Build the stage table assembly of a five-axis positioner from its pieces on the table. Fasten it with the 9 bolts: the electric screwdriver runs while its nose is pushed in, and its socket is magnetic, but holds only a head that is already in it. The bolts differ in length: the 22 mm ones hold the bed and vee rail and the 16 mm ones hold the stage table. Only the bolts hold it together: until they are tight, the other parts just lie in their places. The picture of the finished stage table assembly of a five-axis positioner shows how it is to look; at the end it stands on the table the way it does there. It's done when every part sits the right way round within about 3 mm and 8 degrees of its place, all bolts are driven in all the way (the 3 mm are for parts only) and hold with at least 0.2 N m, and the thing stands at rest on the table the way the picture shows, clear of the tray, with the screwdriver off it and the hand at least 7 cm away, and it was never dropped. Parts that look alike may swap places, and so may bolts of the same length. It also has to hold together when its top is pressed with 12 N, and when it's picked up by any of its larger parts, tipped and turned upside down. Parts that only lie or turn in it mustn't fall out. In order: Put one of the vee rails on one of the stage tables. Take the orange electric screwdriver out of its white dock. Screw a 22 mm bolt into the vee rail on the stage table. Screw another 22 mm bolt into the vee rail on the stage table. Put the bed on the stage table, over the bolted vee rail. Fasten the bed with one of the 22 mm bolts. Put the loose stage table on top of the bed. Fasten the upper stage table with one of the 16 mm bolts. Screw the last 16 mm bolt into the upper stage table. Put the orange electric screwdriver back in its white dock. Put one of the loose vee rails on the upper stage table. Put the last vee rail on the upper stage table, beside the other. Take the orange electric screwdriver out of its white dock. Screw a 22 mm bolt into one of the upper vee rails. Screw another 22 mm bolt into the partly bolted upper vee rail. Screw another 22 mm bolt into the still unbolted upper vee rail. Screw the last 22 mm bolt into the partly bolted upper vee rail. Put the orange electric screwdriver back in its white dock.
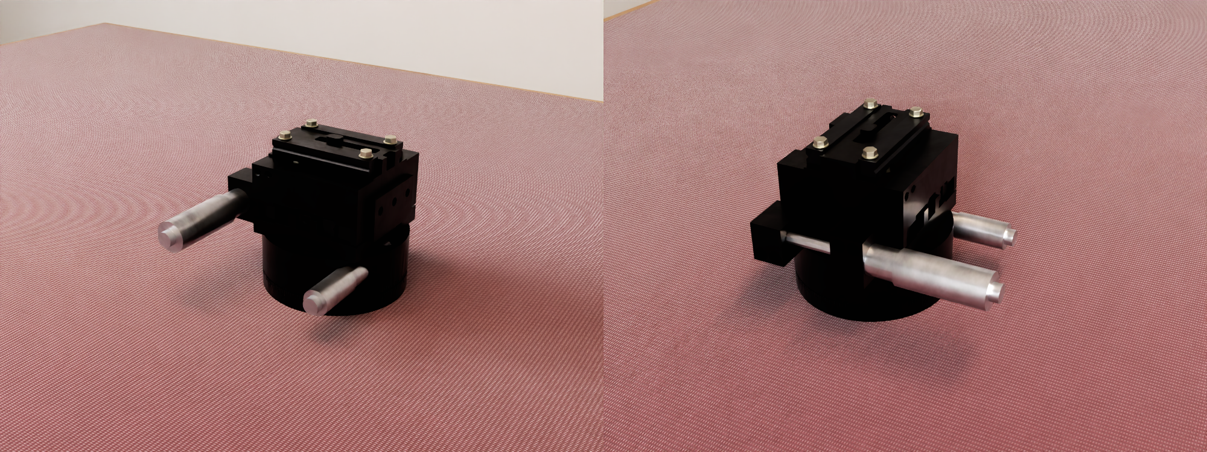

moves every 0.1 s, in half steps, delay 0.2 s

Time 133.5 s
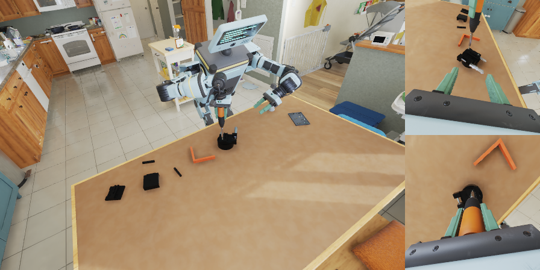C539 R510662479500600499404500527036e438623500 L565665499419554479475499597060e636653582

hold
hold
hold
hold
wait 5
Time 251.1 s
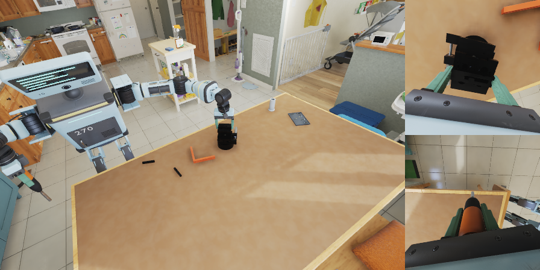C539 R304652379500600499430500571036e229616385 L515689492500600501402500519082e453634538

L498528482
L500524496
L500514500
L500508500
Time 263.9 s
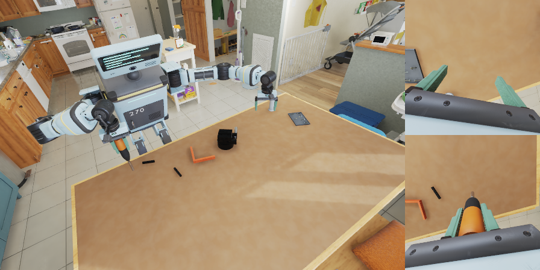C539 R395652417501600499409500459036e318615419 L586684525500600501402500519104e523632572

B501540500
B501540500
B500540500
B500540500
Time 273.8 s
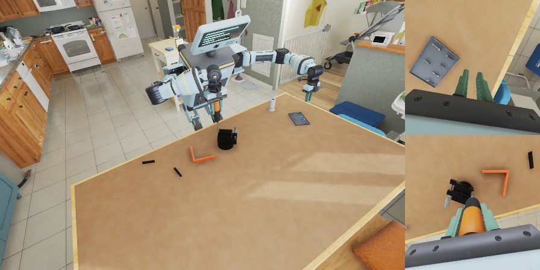C539 R504652478501600499409500460036e430616481 L667697559501600500589499546017e635637629

L477516475500566500500
L477518475500566500500
L475516476500568500500
L476516477500566500500
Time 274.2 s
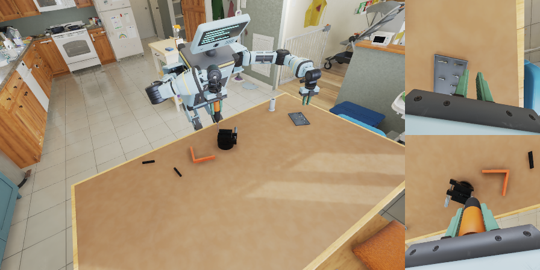C539 R504652478501600499409500460036e429615481 L662700554501600499600499496017e635638625

L476516477500566500500e499500484
L476516477500568500500
L479516478500566500500
L478518481500566500500
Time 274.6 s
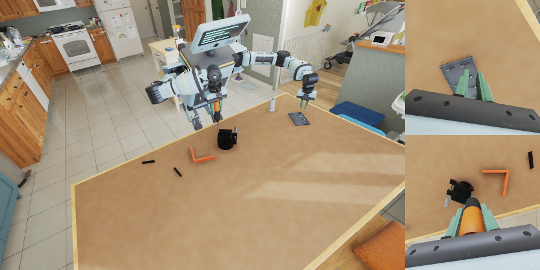C539 R504652478501600499409500460036e430615481 L657704549501600499585499447017e634639621

L480516480500566500500
L483516485500564500500
L487516487498562501500
L492514491498552501500e499500491
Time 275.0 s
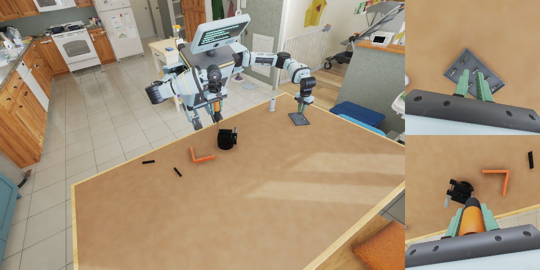C539 R504652478501600499409500460036e430615481 L652708544500600499548499412017e634641618

L495512496500536500500
L496506498500520500500
L499502498
hold
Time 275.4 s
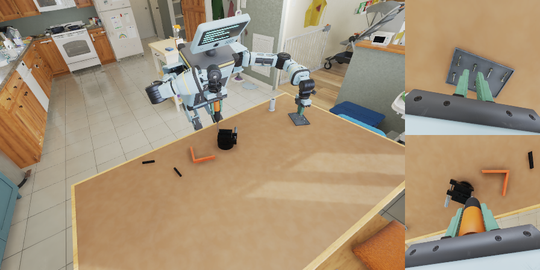C539 R504652478501600499409500459036e430615481 L651711542499600499516499401017e634641616

hold
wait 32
L500500500500500500493
R510488505503500493500 L503508501500502500500
R526472514510500482500 L504522500500504500500
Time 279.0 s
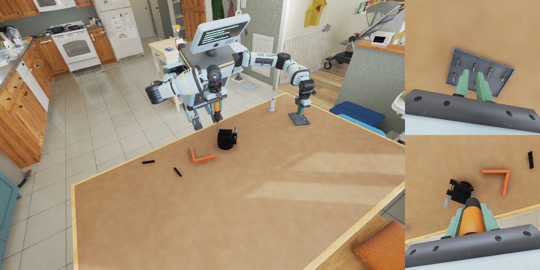C539 R504652478501600499409500460036e429615481 L651711542499600499515499401017e634642616

R548474526517500470500 L503526498500504500500
R568492535523500459500 L502522499
R566510536523500459500 L501514502
R551520527517500468500 L500506500500500500490
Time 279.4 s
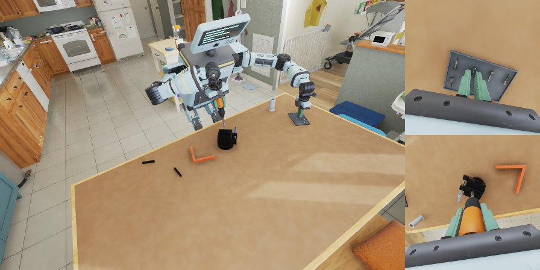C539 R512648483518598508410520460036e429616481 L651715542499600499512499401010e633643615

R529516515511500481500
R512506507 L500500500
R501500502501500497500
hold
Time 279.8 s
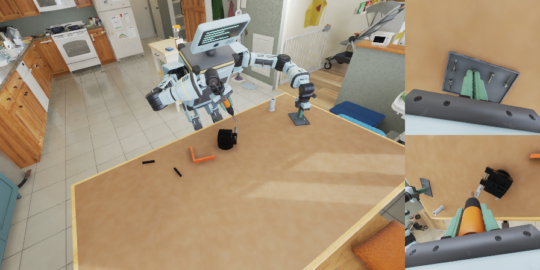C539 R522651487537591520417542464036e428624480 L651716542499600499512499401003e633644614

hold
hold
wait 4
L494488499500496500500
L486470497499488503500
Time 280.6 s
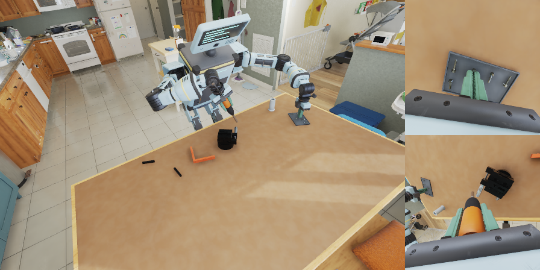C539 R522651488538591519417542464036e428624480 L652716542499600499512499401003e633644614

L469462489497472507500
L451466479496454512500
L435470473496442517500e501492497
L424474471497438518500
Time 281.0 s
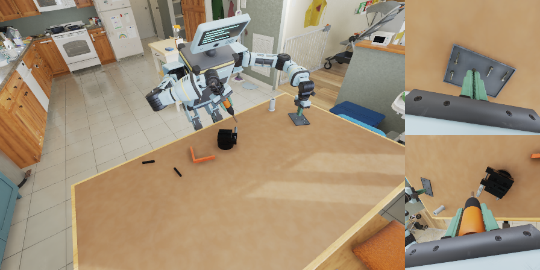C539 R522651488538591519417542464036e428624480 L648711541497600498523498403003e633643615

L422476472499438520500
L422478472500438522500
L422480472501438521500
L421480470504438521500e499496487
